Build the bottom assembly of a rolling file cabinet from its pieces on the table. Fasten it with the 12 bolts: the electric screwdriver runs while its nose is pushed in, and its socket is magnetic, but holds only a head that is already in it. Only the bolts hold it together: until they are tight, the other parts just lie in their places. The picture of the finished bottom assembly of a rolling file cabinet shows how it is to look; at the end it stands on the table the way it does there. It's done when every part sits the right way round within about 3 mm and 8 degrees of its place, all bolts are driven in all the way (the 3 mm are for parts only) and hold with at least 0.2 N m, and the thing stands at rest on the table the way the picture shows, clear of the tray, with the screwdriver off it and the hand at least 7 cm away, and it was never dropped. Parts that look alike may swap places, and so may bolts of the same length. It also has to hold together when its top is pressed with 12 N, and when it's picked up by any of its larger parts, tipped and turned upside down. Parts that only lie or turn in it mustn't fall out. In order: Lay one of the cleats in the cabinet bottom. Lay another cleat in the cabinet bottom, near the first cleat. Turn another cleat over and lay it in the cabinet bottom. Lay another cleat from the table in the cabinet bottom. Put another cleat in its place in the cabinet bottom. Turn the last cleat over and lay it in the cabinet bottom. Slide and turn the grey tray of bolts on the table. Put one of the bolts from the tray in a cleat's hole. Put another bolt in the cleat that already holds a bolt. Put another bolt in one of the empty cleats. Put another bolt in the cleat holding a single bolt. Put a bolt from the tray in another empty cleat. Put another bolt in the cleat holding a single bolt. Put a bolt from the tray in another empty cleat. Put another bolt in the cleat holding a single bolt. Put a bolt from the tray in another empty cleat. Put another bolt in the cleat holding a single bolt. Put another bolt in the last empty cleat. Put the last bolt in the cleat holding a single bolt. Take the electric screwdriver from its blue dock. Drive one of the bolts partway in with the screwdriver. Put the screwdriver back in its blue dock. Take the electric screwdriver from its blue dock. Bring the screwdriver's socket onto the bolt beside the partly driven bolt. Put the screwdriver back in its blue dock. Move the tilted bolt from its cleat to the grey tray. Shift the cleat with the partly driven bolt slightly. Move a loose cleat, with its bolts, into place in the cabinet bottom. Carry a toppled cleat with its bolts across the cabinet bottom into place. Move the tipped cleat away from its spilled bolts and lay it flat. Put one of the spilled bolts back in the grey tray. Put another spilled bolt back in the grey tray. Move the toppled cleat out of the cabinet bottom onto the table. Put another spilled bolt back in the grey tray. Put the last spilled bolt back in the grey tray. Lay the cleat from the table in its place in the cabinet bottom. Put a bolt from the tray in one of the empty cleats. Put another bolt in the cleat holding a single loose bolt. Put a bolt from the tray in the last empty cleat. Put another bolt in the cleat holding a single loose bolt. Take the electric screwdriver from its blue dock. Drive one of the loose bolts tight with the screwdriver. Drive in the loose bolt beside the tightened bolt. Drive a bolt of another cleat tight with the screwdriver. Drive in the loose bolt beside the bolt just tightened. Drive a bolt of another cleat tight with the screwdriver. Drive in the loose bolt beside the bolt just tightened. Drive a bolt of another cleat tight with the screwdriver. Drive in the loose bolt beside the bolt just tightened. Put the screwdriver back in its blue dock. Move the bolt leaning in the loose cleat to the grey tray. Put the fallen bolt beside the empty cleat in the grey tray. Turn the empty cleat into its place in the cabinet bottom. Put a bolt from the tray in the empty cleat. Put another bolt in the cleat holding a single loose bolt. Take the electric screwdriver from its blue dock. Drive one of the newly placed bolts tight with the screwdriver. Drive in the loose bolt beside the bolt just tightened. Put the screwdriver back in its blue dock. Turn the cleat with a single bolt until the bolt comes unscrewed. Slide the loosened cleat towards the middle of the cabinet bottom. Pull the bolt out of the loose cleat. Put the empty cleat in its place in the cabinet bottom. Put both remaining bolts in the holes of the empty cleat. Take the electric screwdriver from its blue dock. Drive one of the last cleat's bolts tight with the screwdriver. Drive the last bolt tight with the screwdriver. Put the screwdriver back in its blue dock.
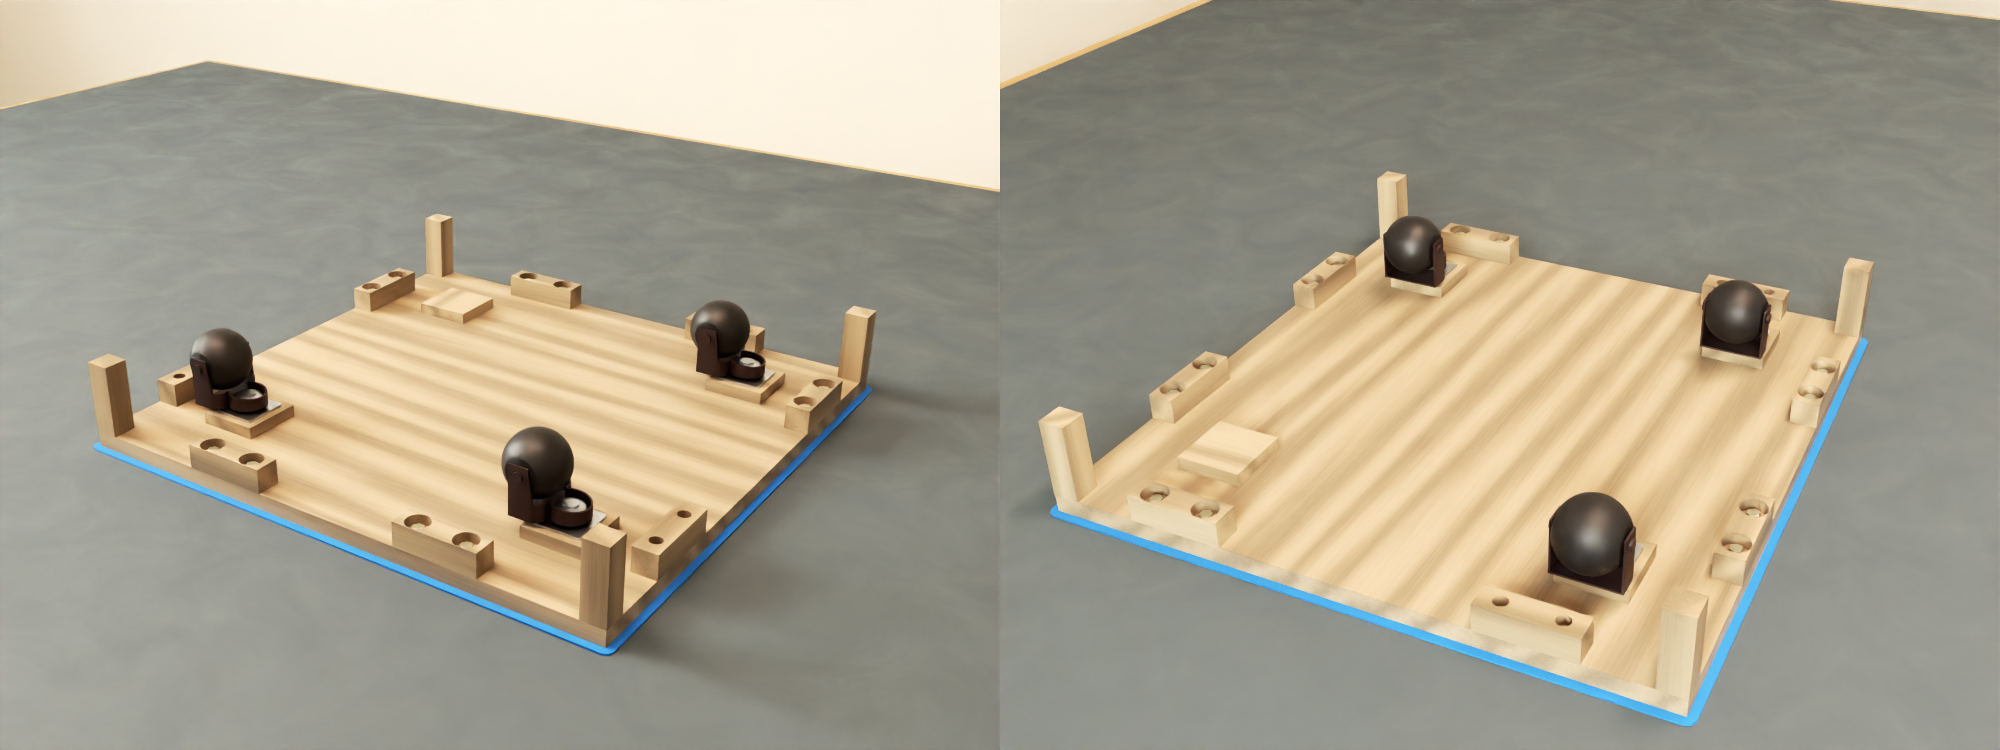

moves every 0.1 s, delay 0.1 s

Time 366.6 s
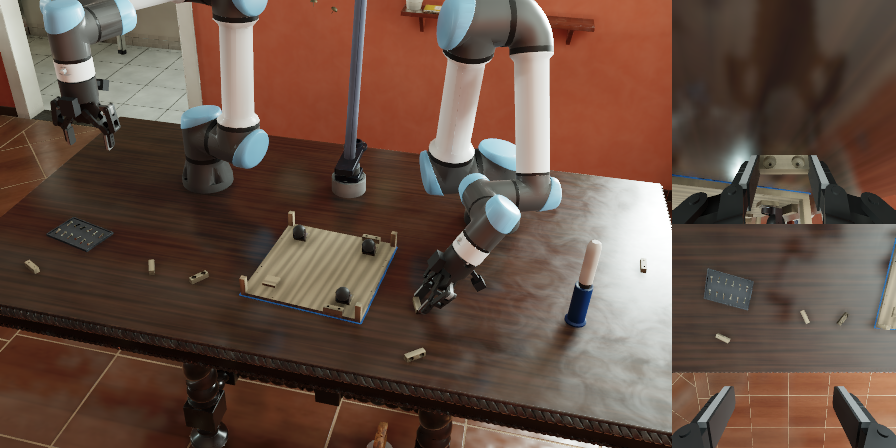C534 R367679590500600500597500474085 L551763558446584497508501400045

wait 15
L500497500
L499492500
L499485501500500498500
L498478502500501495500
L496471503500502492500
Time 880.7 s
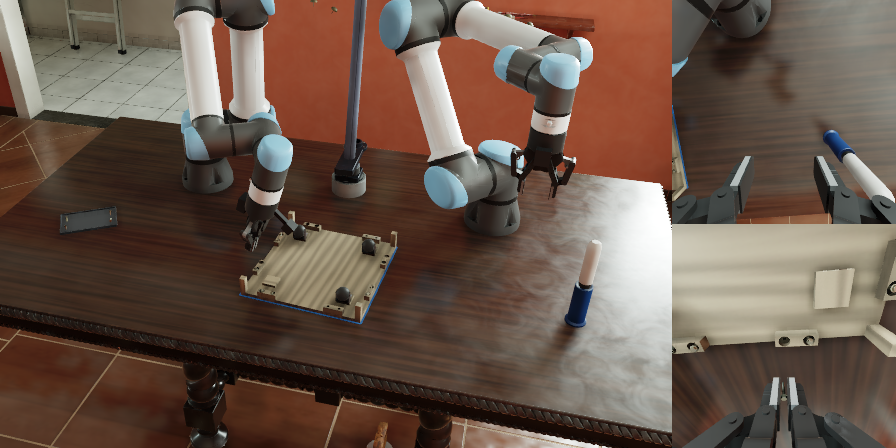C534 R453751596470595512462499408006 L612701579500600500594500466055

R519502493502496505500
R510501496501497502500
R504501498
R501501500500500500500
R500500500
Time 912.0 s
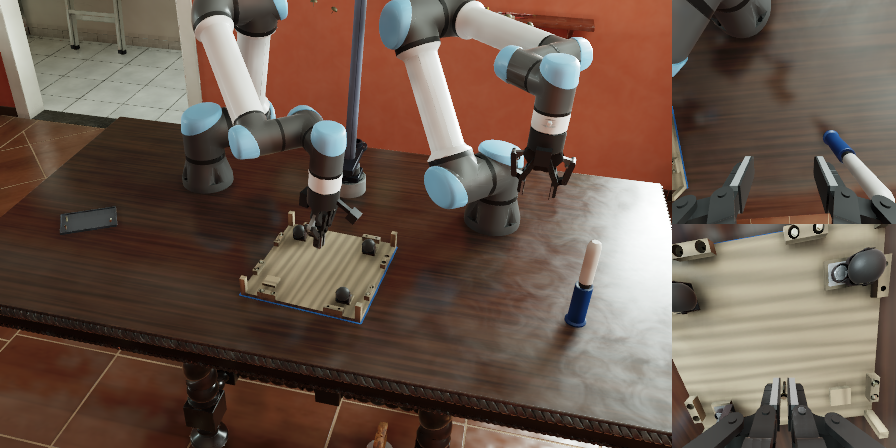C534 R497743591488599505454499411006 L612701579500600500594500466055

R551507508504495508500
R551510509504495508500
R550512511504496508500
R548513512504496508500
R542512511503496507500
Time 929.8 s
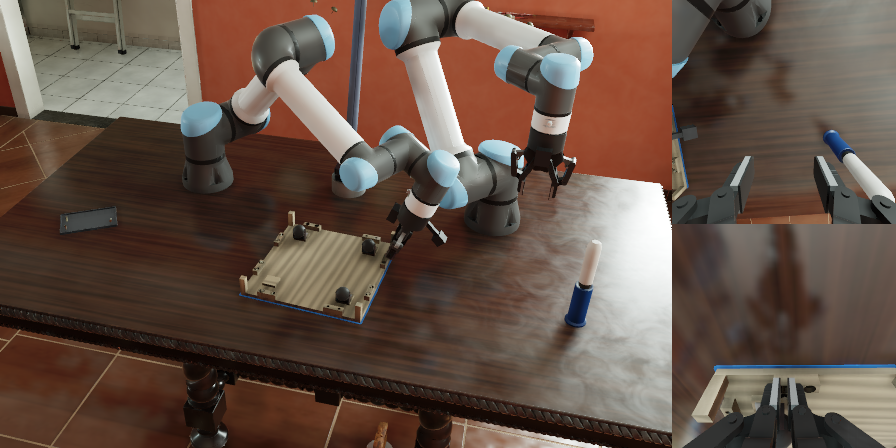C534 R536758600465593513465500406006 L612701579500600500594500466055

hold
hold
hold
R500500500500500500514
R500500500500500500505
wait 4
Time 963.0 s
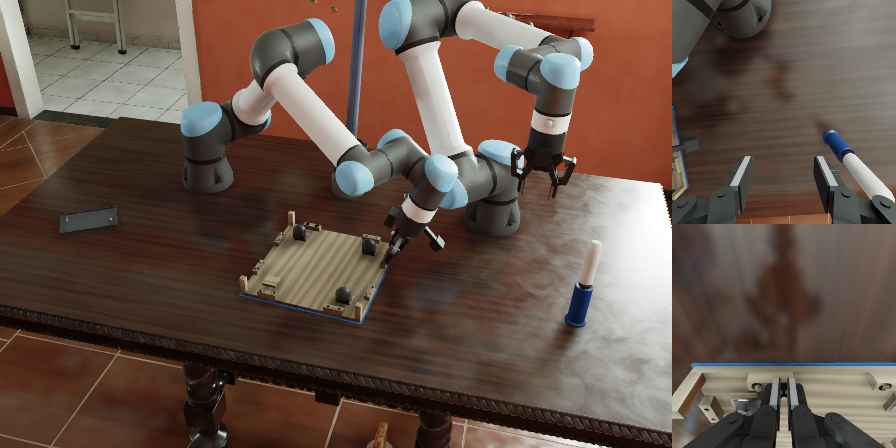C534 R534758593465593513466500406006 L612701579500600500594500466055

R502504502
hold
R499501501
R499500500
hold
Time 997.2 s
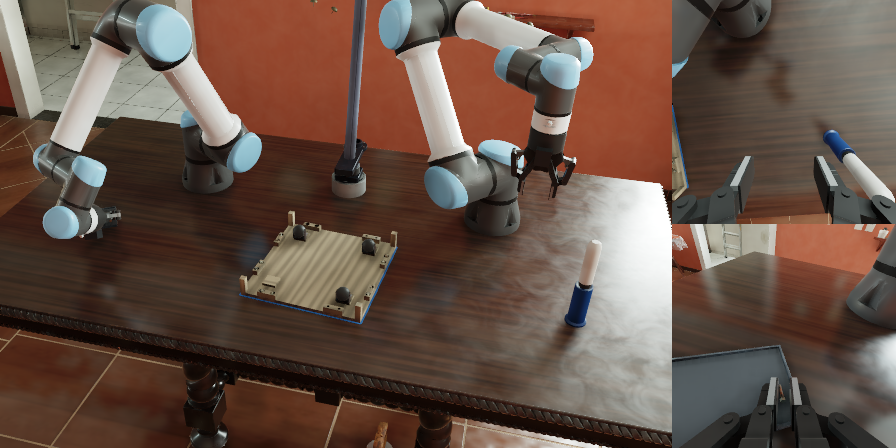C534 R348761645506550587599487500011 L612701579500600500594500466055

hold
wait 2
R499500500
R497500500
R496500500
R497501500500500501500
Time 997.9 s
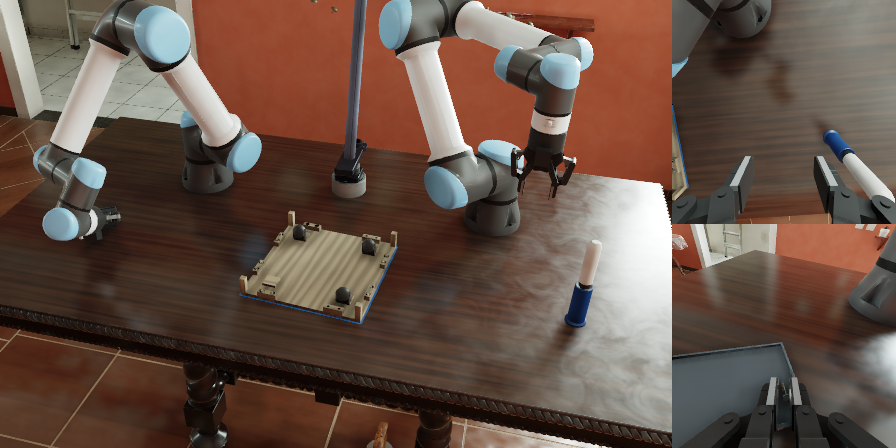C534 R347762645506550586599487500011 L612701579500600500594500466055

R499501500500500504500
R501501500500500507500
R501501500500500508500
R501501500500500508500
hold
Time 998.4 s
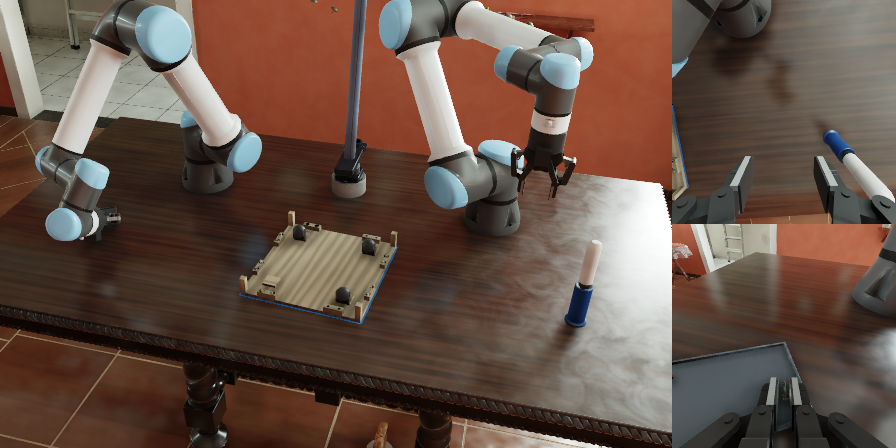C534 R346762645501550587600497500011 L612701579500600500594500466055

hold
R500500500500500500489
hold
hold
hold
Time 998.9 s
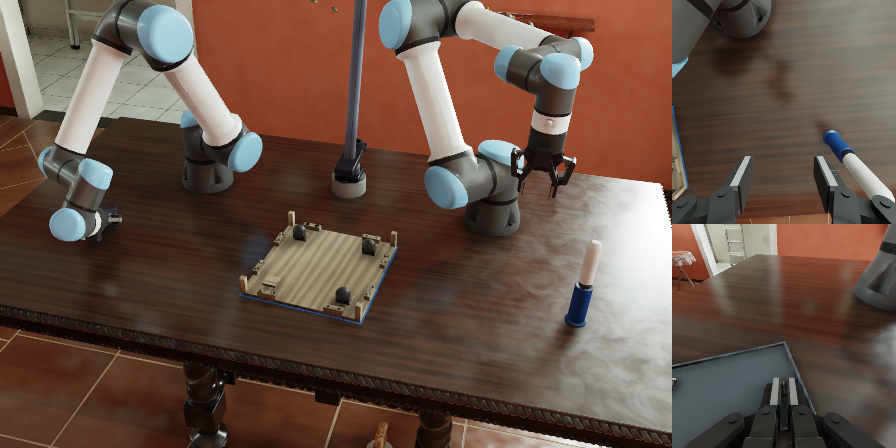C534 R346762645500550587600500500005 L612701579500600500594500466055

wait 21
R500499500
R500497501
R503492500499500500500
R508486500497500500500
R515479499494501501500
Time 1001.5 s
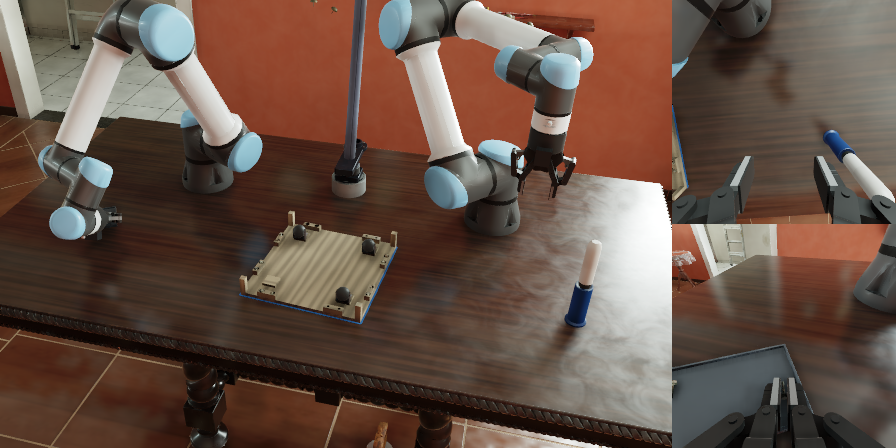C534 R347760645500551586600500500005 L612701579500600500594500466055

R523473498492502500500
R532472498489503500500
R540473498487504500500
R546477499486504500500
R550481499486504500500
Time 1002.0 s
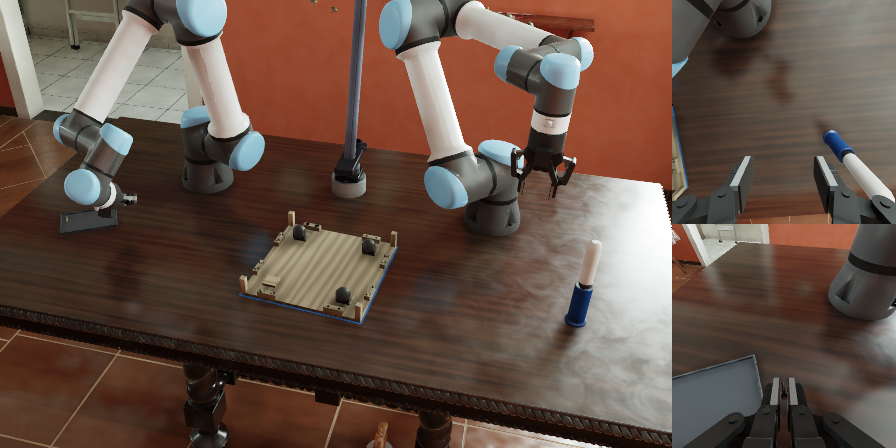C534 R364746644502567575600501496005 L612701579500600501594500466055

R551488499485504500500
R553495498485505500500
R554500498485505500500
R554502498485504501500
R554502498484504501500
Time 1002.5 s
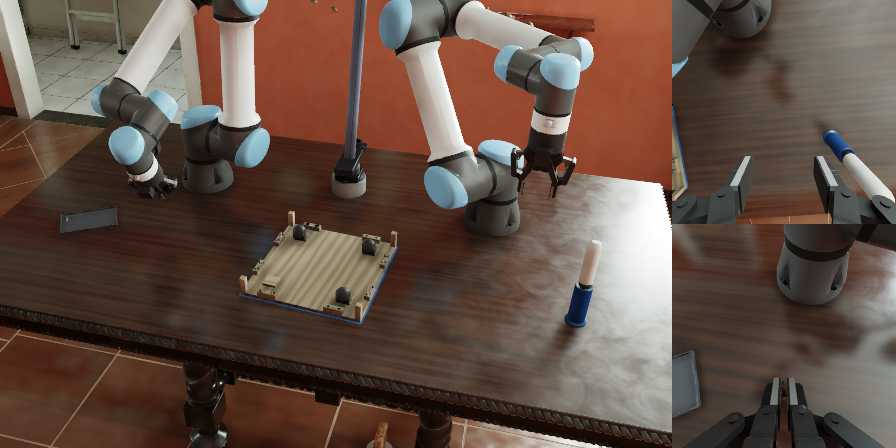C534 R392742643505584554599501489005 L612701579500600501594500466055

R553501498485504500500
R553501497485504500500
R553501496485505501500
R554500495484505502500
R554499496484504502500
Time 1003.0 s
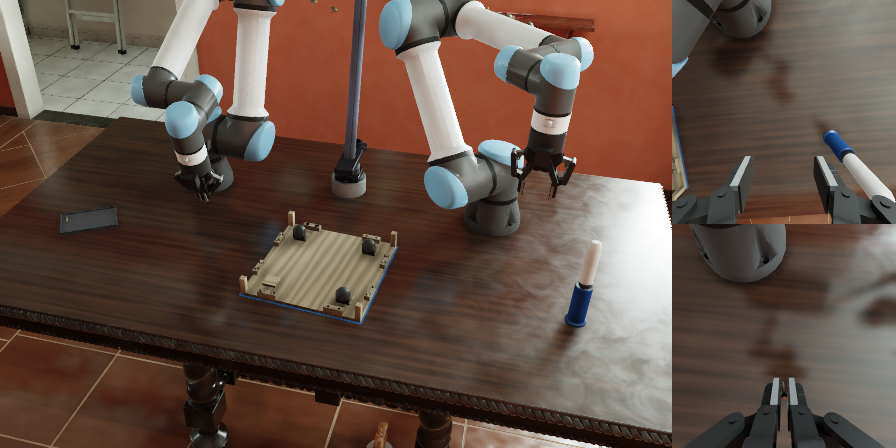C534 R421743642504596529598502482005 L612701579500600501594500466055

R554499497485503501500
R555500497485504501500
R555500497485504502500
R555499497485504502500
R554500498485504502500
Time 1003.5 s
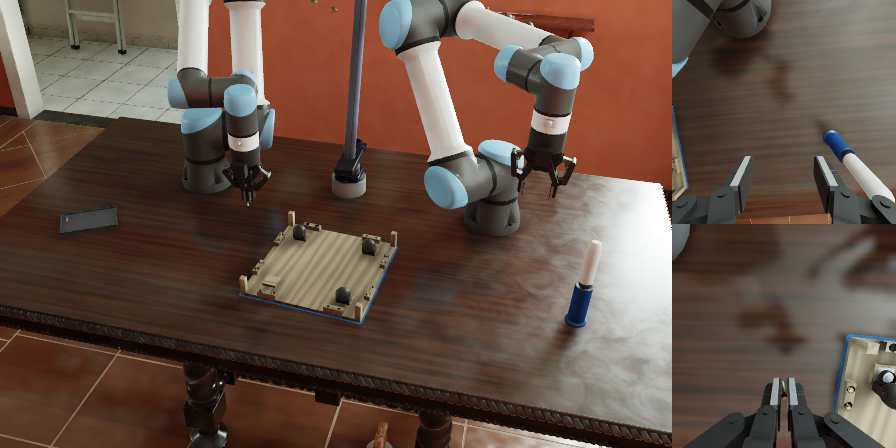C534 R447742640499600504597502476005 L612701579500600501594500466055

R554503498485503502500
R552507498485503502500
R551512498486504503500
R548515498487503503500
R541514498488502502500
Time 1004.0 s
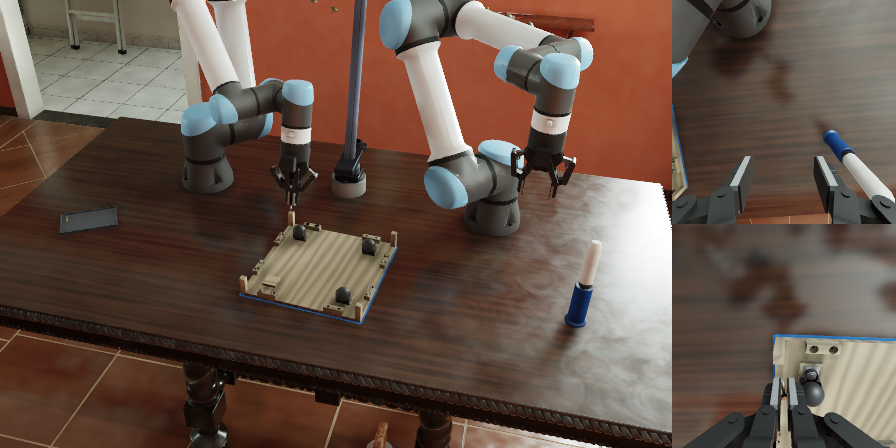C534 R479745639491597476595501468005 L612701579500600500594500466055

R531512498491502501500
R520510499494501501500
R511507499496501500500
hold
hold
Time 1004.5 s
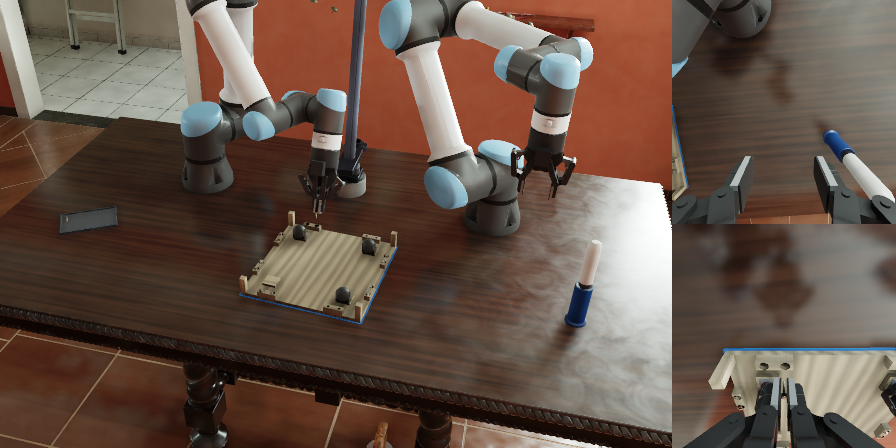C534 R491750638487593465594500465005 L612701579500600500594500466055

hold
hold
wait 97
R500501500
R500502499
R499502499
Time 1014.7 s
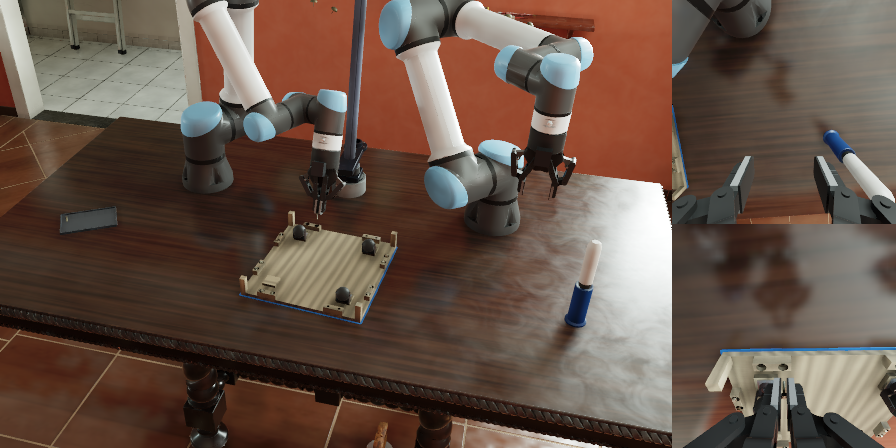C534 R491751638488593464594499465005 L612701579500600500594500466055

R499502499
R500502500
R500502500500499501500
hold
R500500500500500500500
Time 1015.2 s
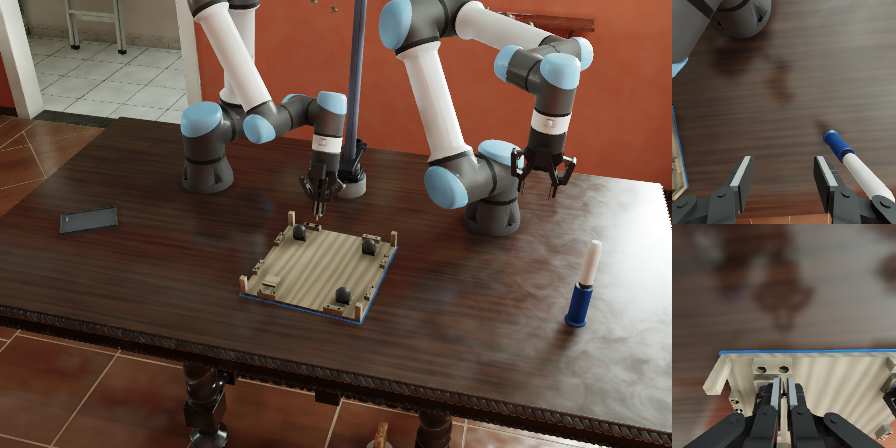C534 R490752638487593464594500466005 L612701579500600500594500466055

hold
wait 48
R500502500
R500505500
R500506500
R500506500
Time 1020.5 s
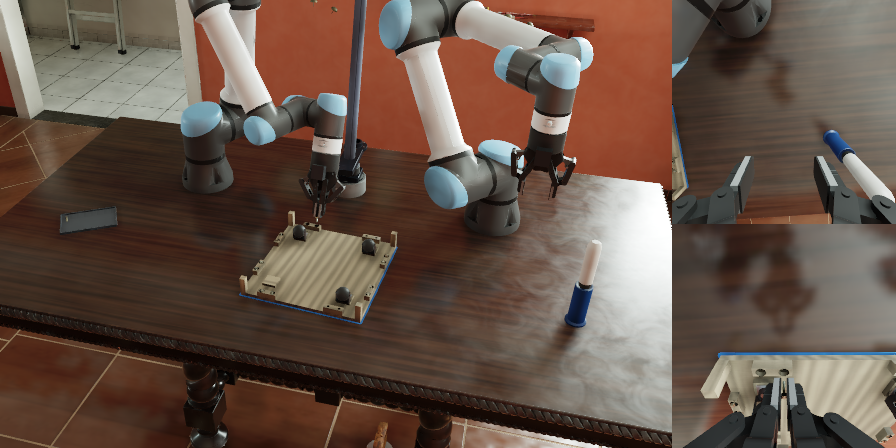C534 R490753638487593464594500466005 L612701579500600500594500466055

R499506501
R499506501
R500506500
R500506500
R500506500
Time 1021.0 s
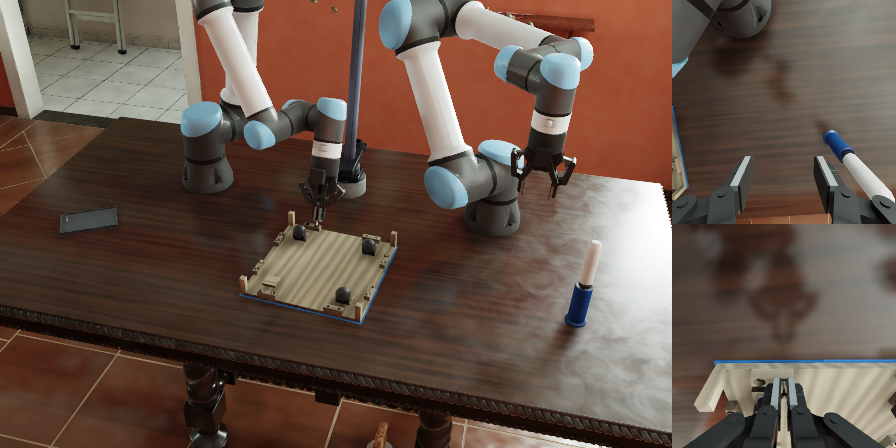C534 R490757638487593465594500466005 L612701579500600500594500466055

R500506500
hold
hold
hold
hold
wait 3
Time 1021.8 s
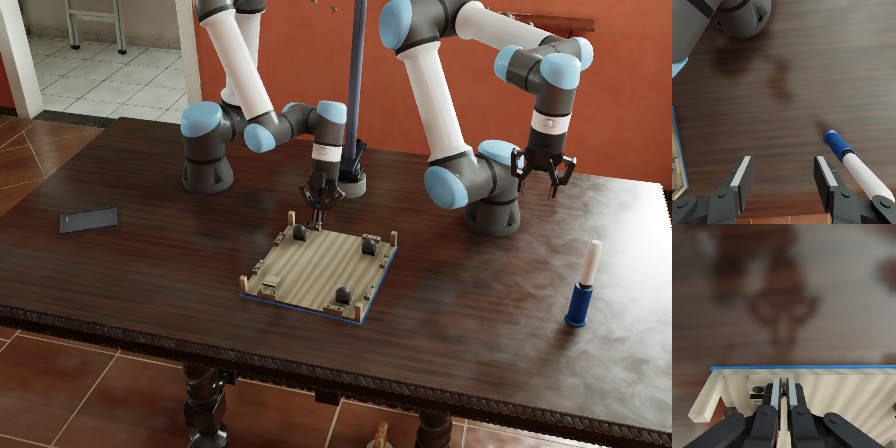C534 R490758638487593464594500466005 L612701579500600500594500466055

R500501500500500500514
R500501500500500500506
hold
hold
hold
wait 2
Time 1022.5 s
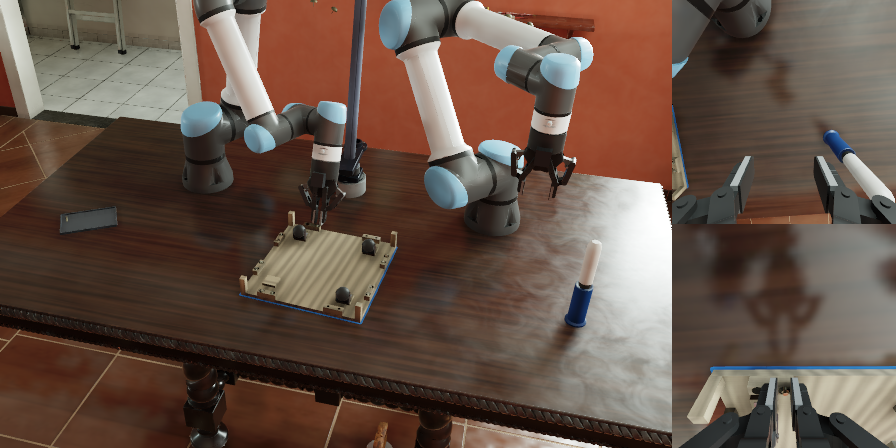C534 R490758638487593464594500466012 L612701579500600500594500466055

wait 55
R500498500
R500495500
R498491500501501500500
R496485499502504499500
R491481498503507498514
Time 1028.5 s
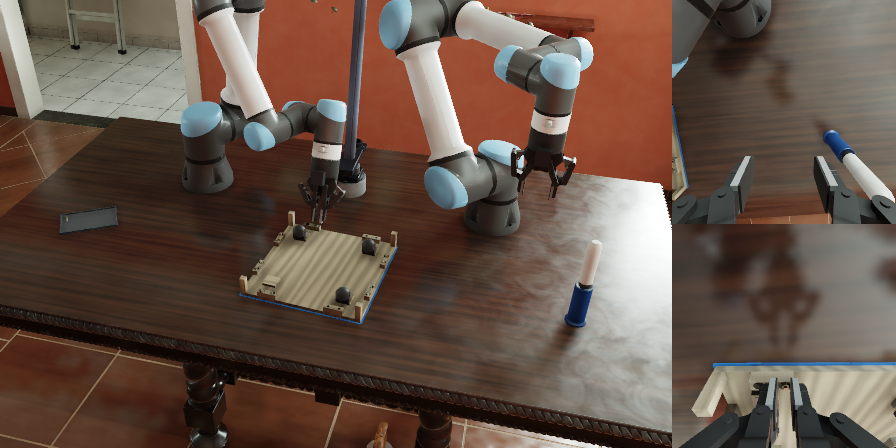C534 R490756638487593465594500465012 L612701579500600500594500466055

R485480496504509498500
R478484496506512497500
R471489496507515496500
R466493496507516495500
R463497496507517495500
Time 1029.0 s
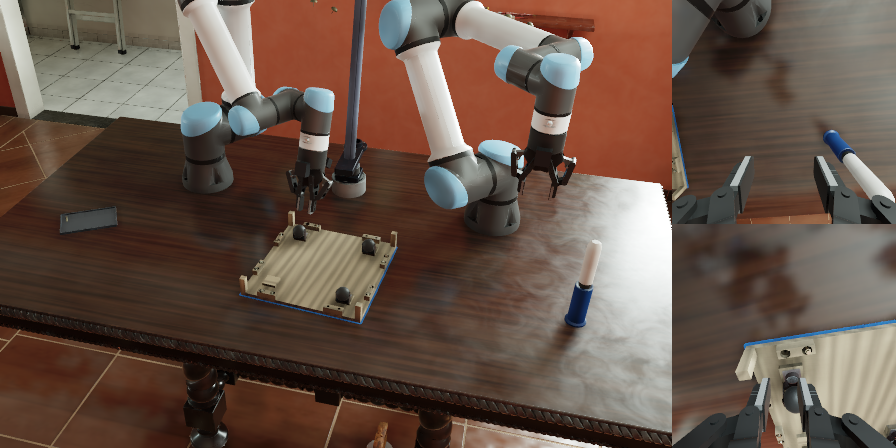C534 R478747636487597477584498445026 L612701579500600500594500466055

R461500496507517494500
R460501495506516494500
R460501495506516494500
R460501494506517494500
R461500493505517494500
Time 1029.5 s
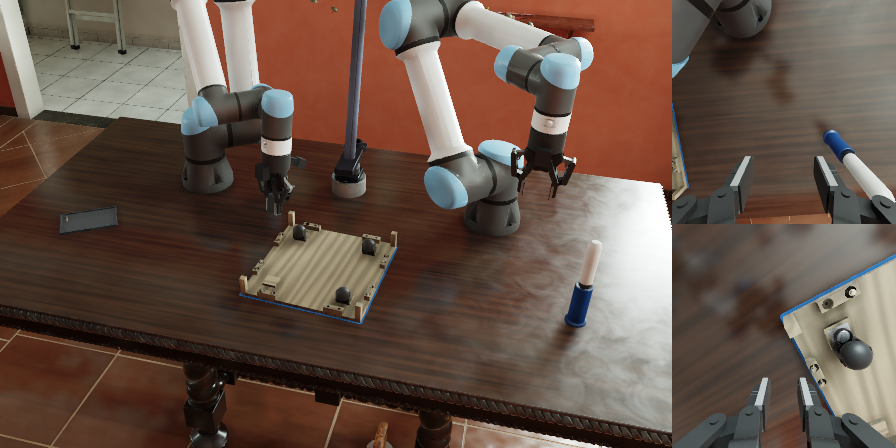C534 R459747634494599491565497424026 L612701579500600500594500466055

R462500494504516493500
R462500494503516493500
R461500493503516493500
R461500493503516493500
R460500493502516492500
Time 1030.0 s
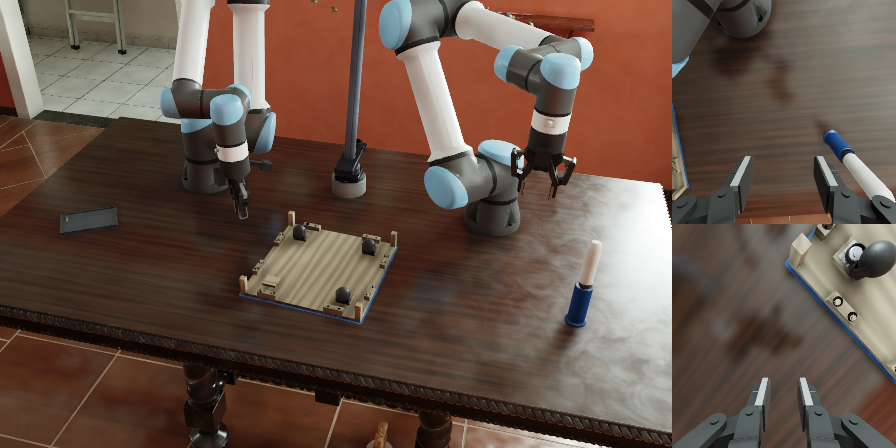C534 R436747630509600498536495407026 L612701579500600500594500466055

R460500494502516492500
R461500494501516493500
R462500494501516493500
R461500494500516492500
R461500495499516492500
